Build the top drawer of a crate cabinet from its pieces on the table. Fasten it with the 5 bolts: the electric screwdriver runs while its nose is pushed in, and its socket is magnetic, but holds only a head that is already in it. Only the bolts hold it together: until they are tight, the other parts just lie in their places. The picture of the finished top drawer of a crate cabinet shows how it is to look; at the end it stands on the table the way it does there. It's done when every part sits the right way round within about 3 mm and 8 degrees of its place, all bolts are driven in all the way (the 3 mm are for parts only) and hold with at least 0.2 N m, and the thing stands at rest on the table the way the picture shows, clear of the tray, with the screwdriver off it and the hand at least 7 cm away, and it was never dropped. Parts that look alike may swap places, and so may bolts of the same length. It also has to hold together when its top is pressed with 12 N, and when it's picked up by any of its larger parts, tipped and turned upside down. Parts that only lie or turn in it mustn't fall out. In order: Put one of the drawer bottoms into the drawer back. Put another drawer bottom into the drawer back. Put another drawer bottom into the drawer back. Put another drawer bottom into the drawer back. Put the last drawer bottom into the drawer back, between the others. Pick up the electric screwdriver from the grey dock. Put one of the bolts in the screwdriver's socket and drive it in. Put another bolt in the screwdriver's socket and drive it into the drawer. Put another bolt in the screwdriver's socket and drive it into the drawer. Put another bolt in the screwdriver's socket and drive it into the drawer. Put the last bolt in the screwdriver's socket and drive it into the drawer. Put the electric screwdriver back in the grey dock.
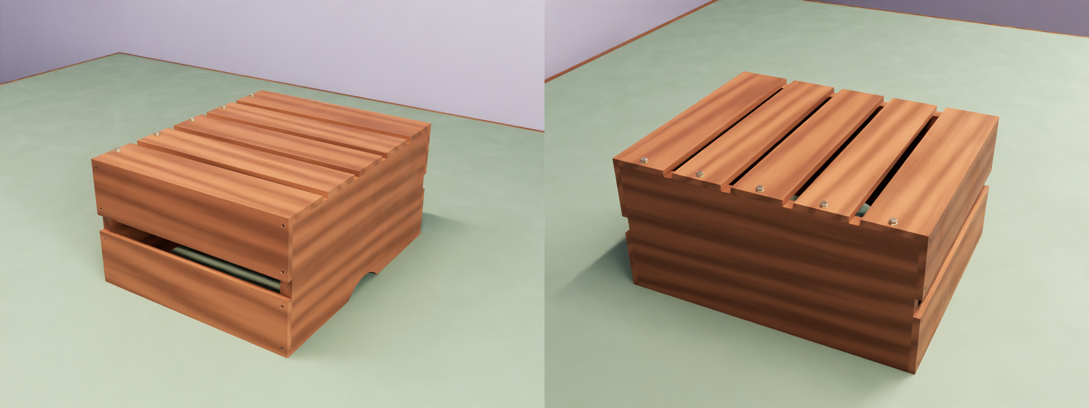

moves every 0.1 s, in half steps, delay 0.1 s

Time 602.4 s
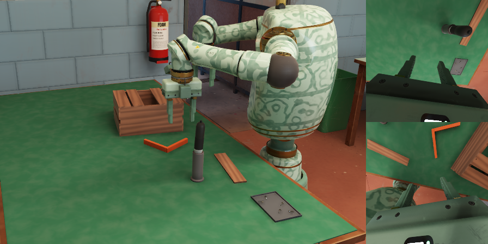C522 R521615649500600501417500556066e525581717 L500614548500600500596500527057e565563517

R492502458498476502500 L505496454
R495502479498486502500 L502496474
R499500492
hold
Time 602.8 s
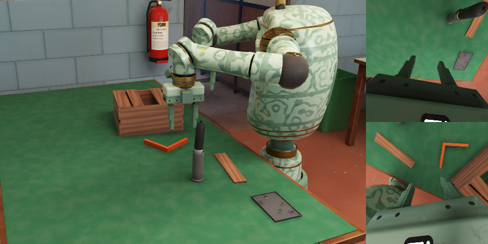C522 R520615639500600501407500538066e525580707 L501613537500600500596500527057e570563517

hold
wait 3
L502500500
hold
B500500502
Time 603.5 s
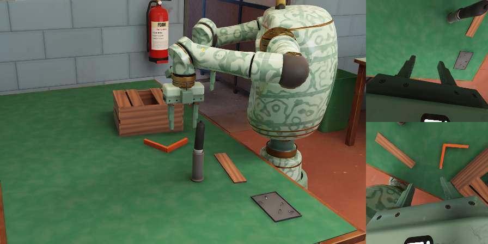C522 R520615638500600500407500537066e525580707 L501614537500600499596500527057e570563517

B499500511
B498499524
B498498537
B497498548
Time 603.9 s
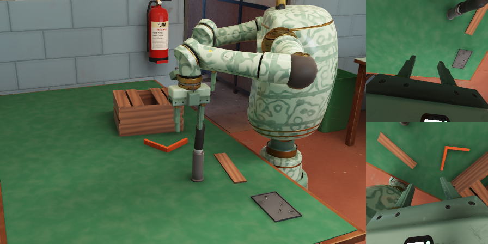C522 R521615634500600500406500533066e523580704 L507614532500600499595500532057e575563516

B496498558
B496497567
B496497573
B495497577
